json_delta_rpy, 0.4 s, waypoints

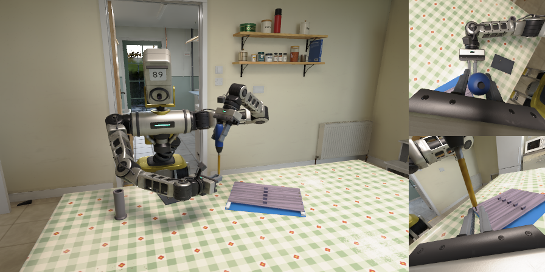R 405 190 122, -57 81 -11, 82 57 -2, 12. L 403 190 296, 20 -47 -86, -92 -39 0, 34. Base. Camera 1322 -116 554, -93 25 -25, 26 96 0

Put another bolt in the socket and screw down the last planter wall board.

{"right": {"position": {"x": 5.6, "y": -8.3, "z": 2.1}}, "left": {"position": {"x": 0.3, "y": 1.4, "z": 11.8}, "grip": 0.00}}
